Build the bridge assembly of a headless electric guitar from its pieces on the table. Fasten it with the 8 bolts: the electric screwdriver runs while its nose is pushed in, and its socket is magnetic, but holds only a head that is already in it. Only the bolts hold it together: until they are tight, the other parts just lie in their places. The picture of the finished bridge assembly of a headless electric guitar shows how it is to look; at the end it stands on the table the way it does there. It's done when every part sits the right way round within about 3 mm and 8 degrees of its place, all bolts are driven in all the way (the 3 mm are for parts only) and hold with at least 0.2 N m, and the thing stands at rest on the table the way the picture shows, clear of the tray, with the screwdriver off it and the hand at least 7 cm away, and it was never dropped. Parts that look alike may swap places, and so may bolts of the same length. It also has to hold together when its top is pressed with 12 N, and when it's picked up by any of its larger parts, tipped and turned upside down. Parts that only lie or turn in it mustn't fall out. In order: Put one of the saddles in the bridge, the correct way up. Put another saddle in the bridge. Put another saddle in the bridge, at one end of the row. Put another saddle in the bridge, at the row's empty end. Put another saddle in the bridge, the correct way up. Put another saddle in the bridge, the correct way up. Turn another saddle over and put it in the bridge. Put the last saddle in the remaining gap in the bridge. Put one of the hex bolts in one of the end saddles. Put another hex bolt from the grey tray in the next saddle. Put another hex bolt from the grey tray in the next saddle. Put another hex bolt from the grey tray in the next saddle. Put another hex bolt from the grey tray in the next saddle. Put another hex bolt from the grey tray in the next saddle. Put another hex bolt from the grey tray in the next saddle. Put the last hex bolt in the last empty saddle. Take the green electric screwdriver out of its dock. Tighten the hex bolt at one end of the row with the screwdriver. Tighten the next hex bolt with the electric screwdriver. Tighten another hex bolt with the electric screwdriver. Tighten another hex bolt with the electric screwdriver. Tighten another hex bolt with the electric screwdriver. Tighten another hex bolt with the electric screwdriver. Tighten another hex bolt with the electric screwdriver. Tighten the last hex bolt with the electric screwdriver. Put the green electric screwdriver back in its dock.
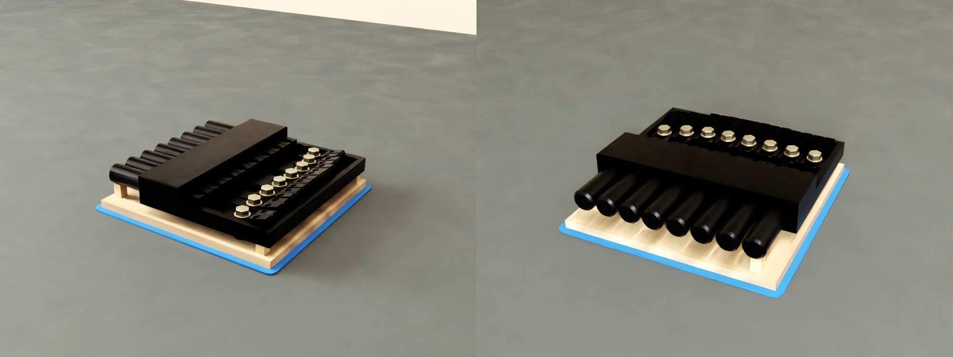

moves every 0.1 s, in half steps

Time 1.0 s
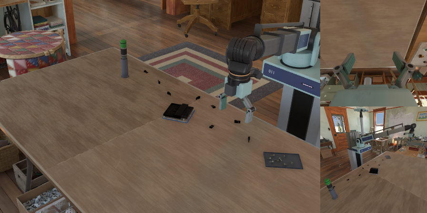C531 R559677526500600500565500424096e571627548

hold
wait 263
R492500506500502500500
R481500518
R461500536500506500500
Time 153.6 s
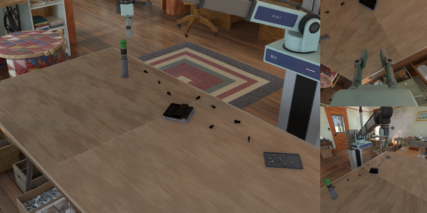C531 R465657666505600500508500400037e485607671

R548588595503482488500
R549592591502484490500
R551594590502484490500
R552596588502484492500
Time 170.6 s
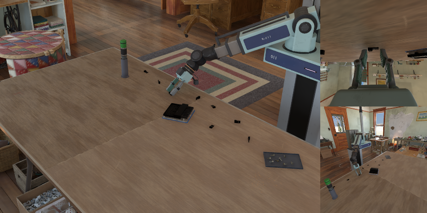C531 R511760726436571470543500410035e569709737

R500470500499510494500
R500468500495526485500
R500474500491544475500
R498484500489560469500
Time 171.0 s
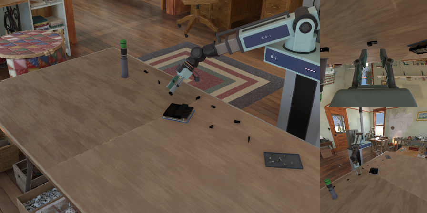C531 R511755725438575476531495405035e569703734

R498488502488568464487
R498492502487572460500
R496494501485576458500
R495496503485578458500
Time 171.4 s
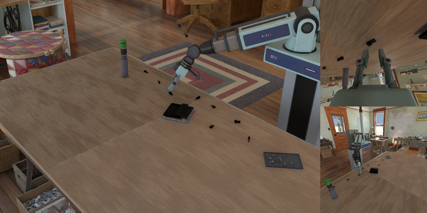C531 R511754725450586493489485402020e563697727

R497498503485580458500
R497500503485580458500
R497502505486580456500
R495506505485578458500
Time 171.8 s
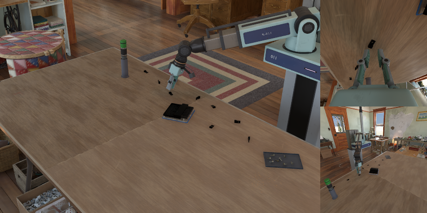C531 R510754726472596503443486419022e550693723

R495510503487574458500
R497514503488564464500
R497516503491552469500
R500520502492536480500
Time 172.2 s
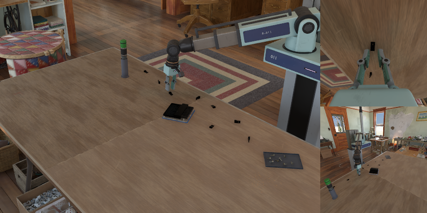C531 R510756727495600502414497449022e537693724

R500522500496520489500
R500516500
hold
hold
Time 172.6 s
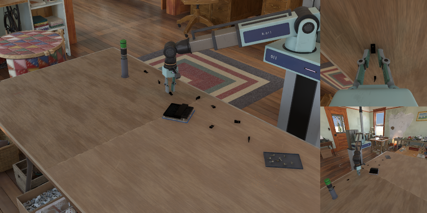C531 R510759727500600501410500457022e534695725

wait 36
R500502500
R502506500
R502510500
R502510500
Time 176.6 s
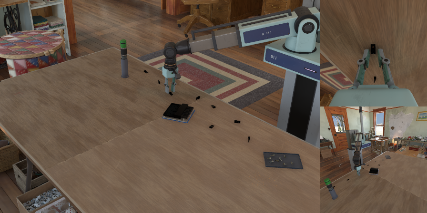C531 R510759727500600501410500456022e534696725

R500510500
hold
R500504500
hold
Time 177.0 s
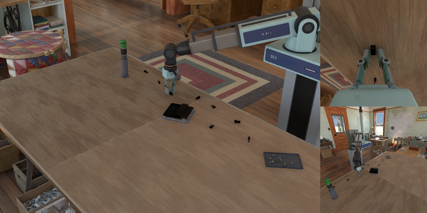C531 R510761727500600501410500456022e534697725

R502500500500500500487
hold
R500500500
hold
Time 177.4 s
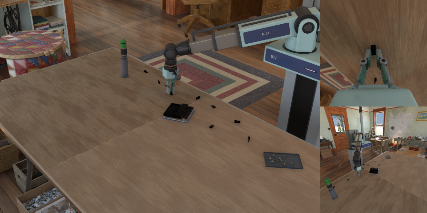C531 R510761727500600501410500456012e534697725

hold
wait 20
R500486498
R499468494500498500500
R500448473500488500500
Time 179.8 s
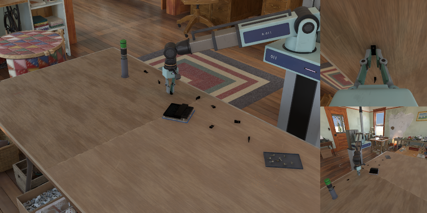C531 R510759727500600501410500456012e534696724

R500436447500476500500
R498440420500464500500
R499454405500458500500
R499468397500454500500
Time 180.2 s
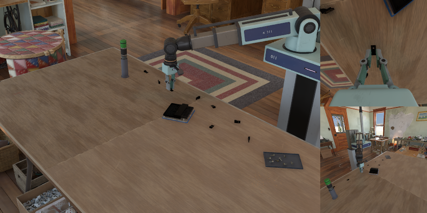C531 R509749715500600501419500441012e534687715

R499480395500452500500
R498490393500452500500
R498498393500452500500
R499506395500454502500
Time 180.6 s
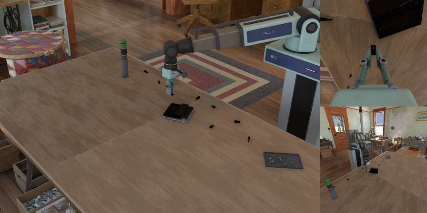C531 R509746697500600501439501421012e534685699

R498512399500456502500
R499520414500460502500
R500530430500468500500
R500534455500478500500
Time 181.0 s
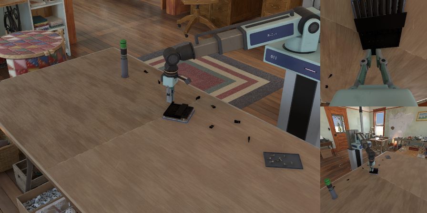C531 R509749682498600502460501409012e534688686

R501534478
R500524492
hold
hold
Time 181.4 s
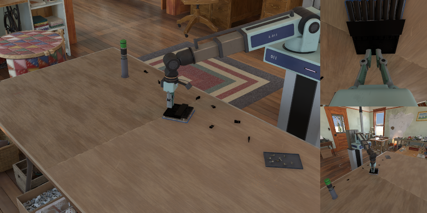C531 R509754679498600501464501407012e534692683

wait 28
R500502500
R502504502498502502500
R502508502497502503500
R502510502
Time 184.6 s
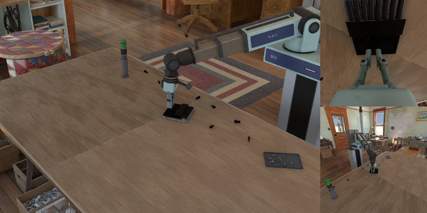C531 R509755679498600501463500407012e534692684

R500510500
R500508500
R500506500
hold
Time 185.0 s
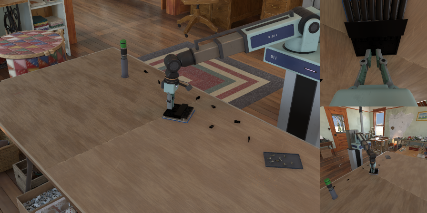C531 R509756679497600500463499407012e535693684

hold
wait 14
R500502500500500500504
hold
hold
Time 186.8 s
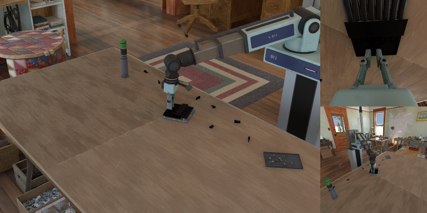C531 R509756679497600500463499407014e535694684

hold
hold
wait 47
R500498500
R499488504
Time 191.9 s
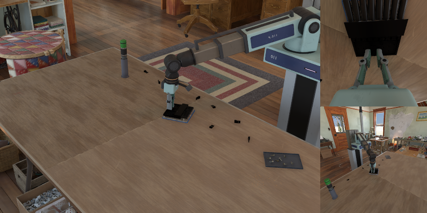C531 R509756679497600500463499407016e535694684

R497474512500502500500
R489466539500504500500
R478468571500508500500
R469474602500512500500
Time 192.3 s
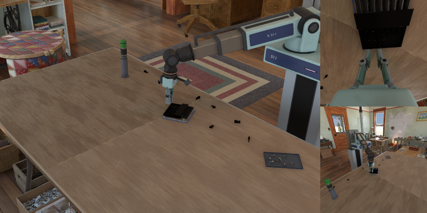C531 R507751687497600500460499408016e533690689

R462482621500514498506
R458488628500514498500
R456490631500514498500
R458492632500514498500
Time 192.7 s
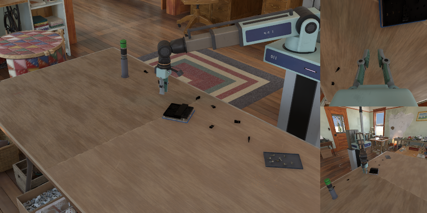C531 R500749708498600500453499412022e526687707

R460494630500514500500
R460496628502514500500
R460498628502514500500
R460500628502514498500
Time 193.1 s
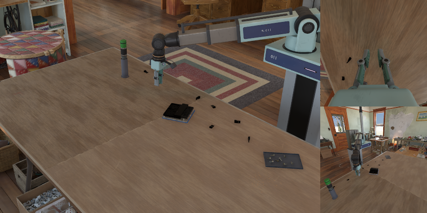C531 R493748730498600500446499416022e519687726

R462504631500514498500
R462506631500514498500
R460506632500514500500
R460506630500514500500
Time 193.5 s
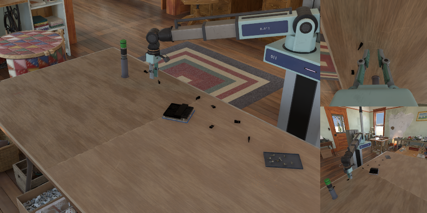C531 R486749753499600500439499421022e512688745

R460506630500514500500
R460510630502514498500
R460512632502514498500
R460518628500514498500
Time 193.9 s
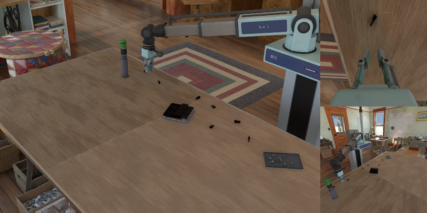C531 R480750775500600500433500426022e504689765

R461522625500514500500
R464528611500512500500
R471532592502510500500
R480534561
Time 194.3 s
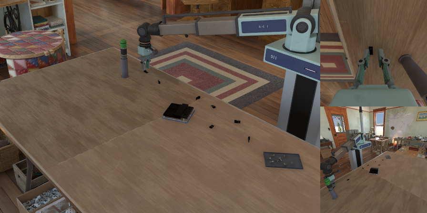C531 R474755792500600500428500430022e497693782

R490532535502504500500
R497522514500502500500
hold
hold
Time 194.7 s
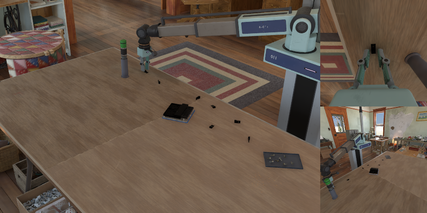C531 R473759796500600500427500432022e496697786

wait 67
R500502500
R500504500
R500508500
R500508500
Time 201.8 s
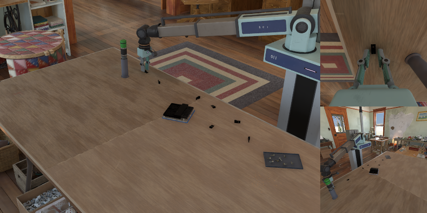C531 R473759796500600500427500432022e496698786

R500508500
R500506500
R500506500
hold
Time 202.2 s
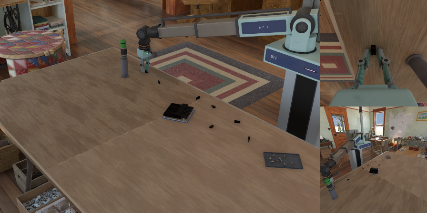C531 R473761796500600500427500432022e496699786

R500502500500500500487
hold
hold
hold
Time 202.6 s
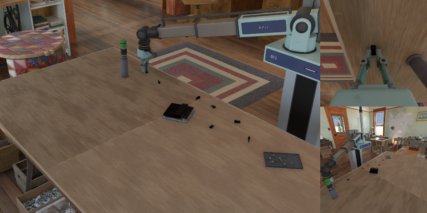C531 R473761796500600500427500432012e496699786

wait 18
R500496498
R501482496
R503466486
R512454458500496500500
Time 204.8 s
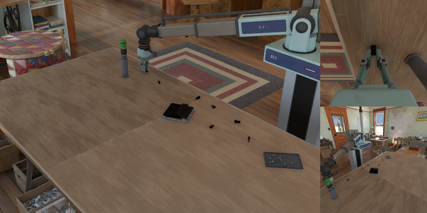C531 R473758795500600500427500432012e496697786

R521452427500492500500
R529458398500490500500
R535466383500488500500
R535474375500486500500
